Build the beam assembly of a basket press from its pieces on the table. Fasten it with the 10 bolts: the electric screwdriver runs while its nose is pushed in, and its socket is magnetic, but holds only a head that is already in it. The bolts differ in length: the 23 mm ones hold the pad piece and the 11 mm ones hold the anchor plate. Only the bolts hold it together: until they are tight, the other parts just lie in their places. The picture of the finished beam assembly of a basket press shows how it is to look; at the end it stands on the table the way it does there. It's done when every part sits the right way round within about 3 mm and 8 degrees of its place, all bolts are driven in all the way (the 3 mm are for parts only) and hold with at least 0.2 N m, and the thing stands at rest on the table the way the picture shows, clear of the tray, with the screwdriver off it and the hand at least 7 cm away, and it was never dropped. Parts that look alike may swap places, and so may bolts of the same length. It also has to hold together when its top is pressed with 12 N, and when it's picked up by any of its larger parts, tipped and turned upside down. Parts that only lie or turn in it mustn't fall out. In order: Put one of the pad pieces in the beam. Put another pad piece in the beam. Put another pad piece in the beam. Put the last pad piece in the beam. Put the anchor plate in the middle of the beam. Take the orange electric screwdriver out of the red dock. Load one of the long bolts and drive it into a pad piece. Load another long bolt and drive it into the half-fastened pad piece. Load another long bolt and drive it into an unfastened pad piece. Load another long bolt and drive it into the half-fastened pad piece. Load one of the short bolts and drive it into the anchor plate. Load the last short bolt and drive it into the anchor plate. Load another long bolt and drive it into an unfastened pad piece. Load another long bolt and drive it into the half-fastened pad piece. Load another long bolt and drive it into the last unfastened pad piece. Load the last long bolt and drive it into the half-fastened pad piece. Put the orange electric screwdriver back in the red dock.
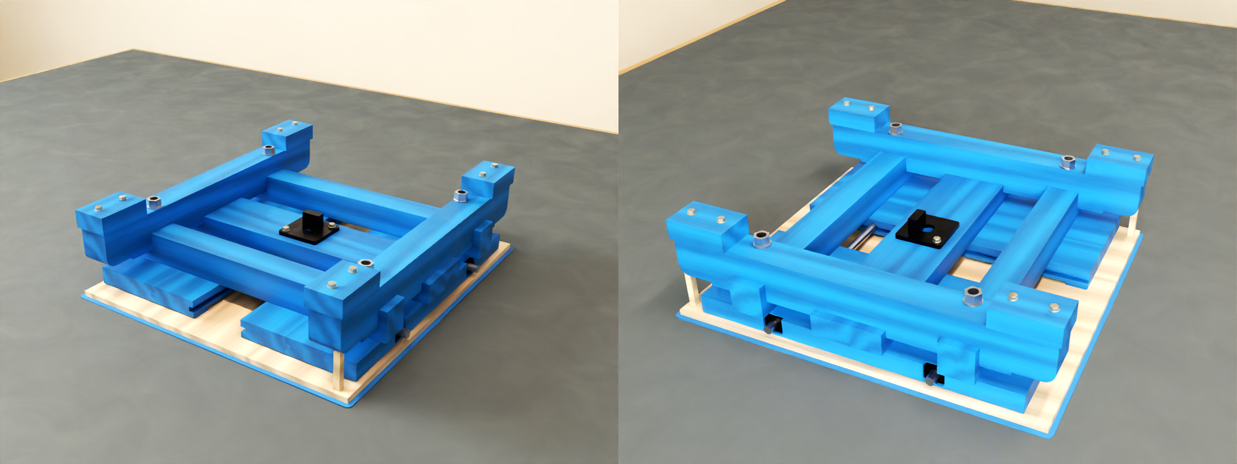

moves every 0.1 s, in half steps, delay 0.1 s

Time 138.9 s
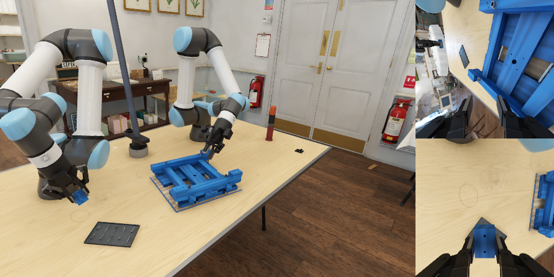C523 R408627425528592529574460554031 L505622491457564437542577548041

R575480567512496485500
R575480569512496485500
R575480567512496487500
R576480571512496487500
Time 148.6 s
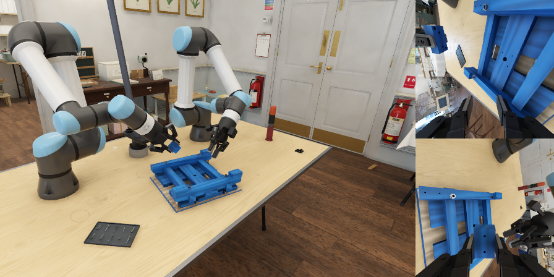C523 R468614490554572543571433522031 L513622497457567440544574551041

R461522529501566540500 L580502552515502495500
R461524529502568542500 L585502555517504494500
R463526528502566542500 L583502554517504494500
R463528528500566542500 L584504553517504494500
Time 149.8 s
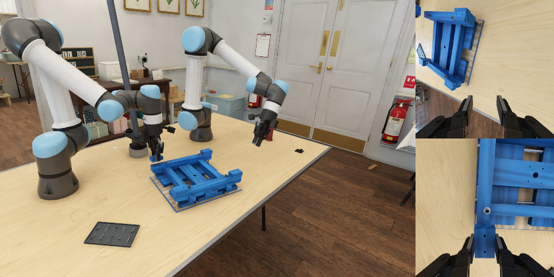C523 R449636504502600499554498416031 L567624533463587468556548567041

R498514501501502502500 L583508555516504492500
R500506500 L586508557516502492500
L585508555515502495500
L585508555515504495500
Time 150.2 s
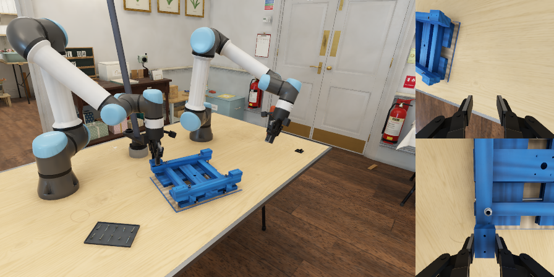C523 R449638504500600499552499415031 L585626545467592478559538571041

R500500500 L588508558516504492500
L586508557516504492500
L585510555517502494500
L586512557517502494500
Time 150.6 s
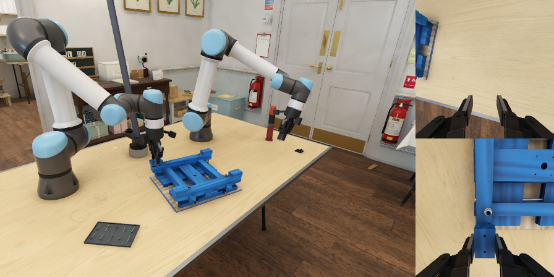C523 R449638504500600499552499415031 L603627558470595489562528573041

L586514559516504492500
L582514558514504493500
L581516556515504495500
L582520558517504494500
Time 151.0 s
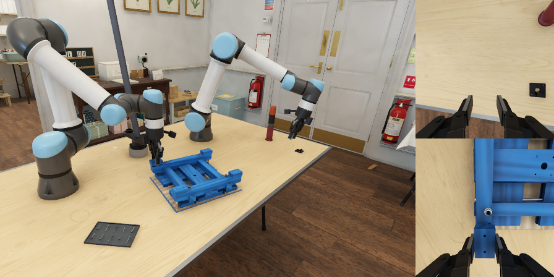C523 R449638504500600499552499415031 L622630571474596500565518574041

L579522557516502492500
L574528554514502493500
L567534553514504493500
L549538542513504493500
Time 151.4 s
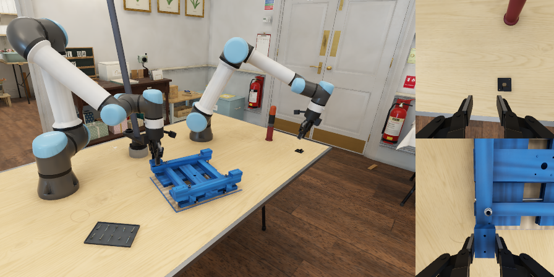C523 R449638504500600499552499415031 L638635583477597511567507574041

L535536532509502495500
L519528519505500496500
L507520508
L501510502
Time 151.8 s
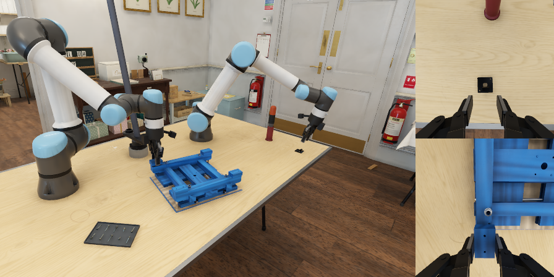C523 R449638504500600499552499415031 L645642589480597517568502573041

L498504501502500499500
hold
hold
hold
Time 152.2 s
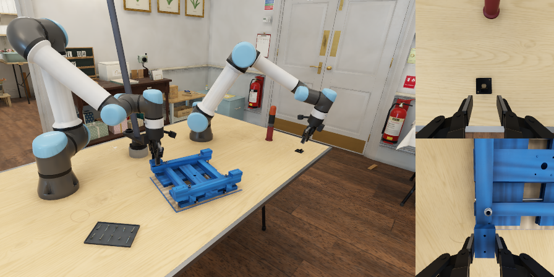C523 R449638504500600499552499415031 L644643589480596517568501573041

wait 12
R500502500
R501504502502500499500
R503506503
R503506501
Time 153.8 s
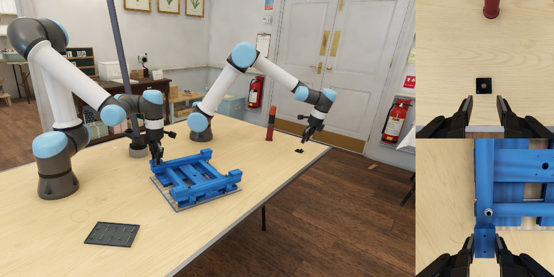C523 R449639504501600500552500415031 L644643589480597517568501573041

R500506500
R500504500
R500504500
R500504500
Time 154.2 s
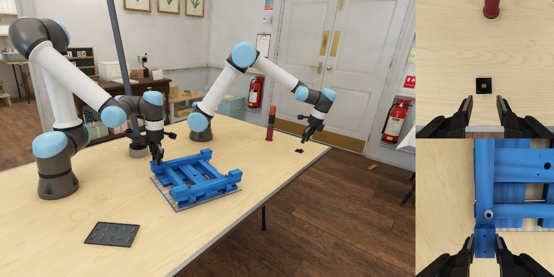C523 R449640505500600500552500415031 L644643589480597517568501573041

R500504500
R500504500
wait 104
L500502500
R500502500 L500508500
R500500500502500499514 L498516501
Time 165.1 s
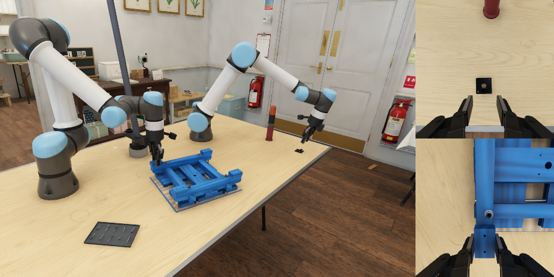C523 R449640505500600500552500415031 L644643589480597517568501573041

R500500500502500499510 L497526503500498500500
L494536506
L492544507500498500500
R500498500 L491542505
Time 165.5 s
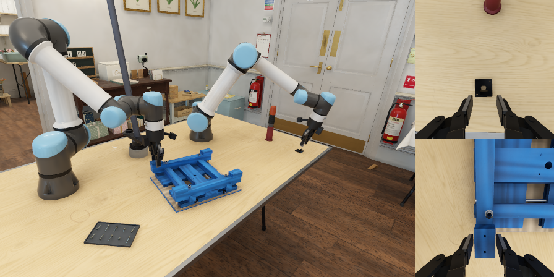C523 R449640505501600501552500415042 L643650590480596517567501574041

R500494500 L495532504
R499488498500498500500 L495524504
R499474496 L497514503
R497464486500494500500 L498506501
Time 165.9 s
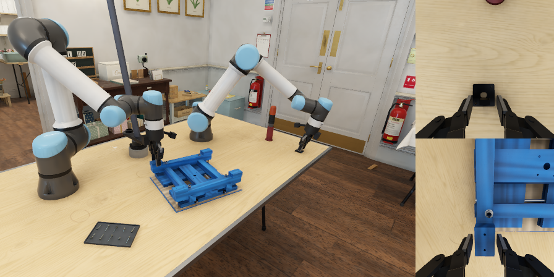C523 R449638504501600501553500415042 L642656591480596517567501574041

R493458468498488501500 L500502500
R490460448498484501465 L500500500500500500468
R485468429500480500500 L500500500
R480478414501476502500
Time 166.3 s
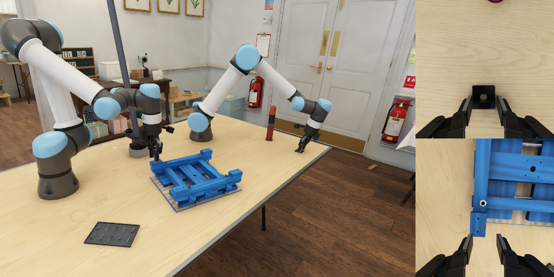C523 R447630496501600501561500421015 L642657591480596517567501574028

R479488404499474503500
R480498401498474501500
R480504401498474501500
R481506403498474501500
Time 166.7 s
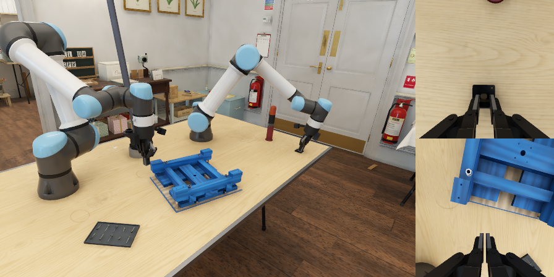C523 R443628475501600502575501434003 L642657591480597517567501574017

R479506399498472501500
R480510401498474501500
R480514401496474501500
R479516404496474501500
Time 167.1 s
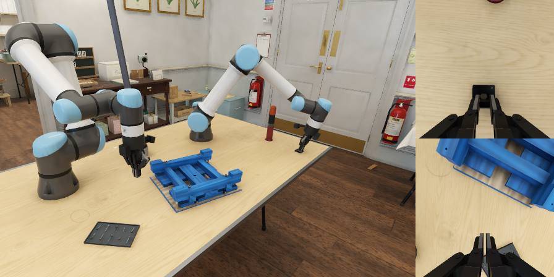C523 R438629454501600502587501450003 L642657591480597517567501574017

R479516404498474501500
R479518404498474501500
R479518405498474501500
R481518403498474501500
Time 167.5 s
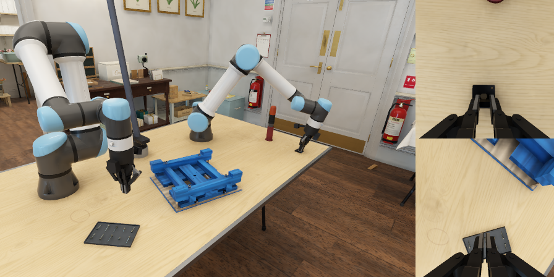C523 R434633433500600503595500468003 L642657591480597517567501574017

R481518403496474501500
R482518413498476501500
R484516425497480499500
R488512441497484499500
